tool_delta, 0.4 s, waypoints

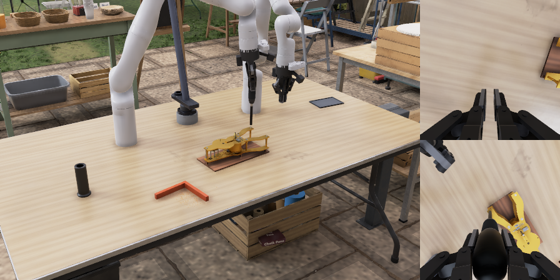R 164 610 1772, 11 99 1, 2 1 -100, 34. L 307 706 1872, 0 100 0, -73 0 -68, 11. Camera 876, 0 44 90, 100 1 0

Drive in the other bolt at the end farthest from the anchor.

R499501504500500500491 L500500500
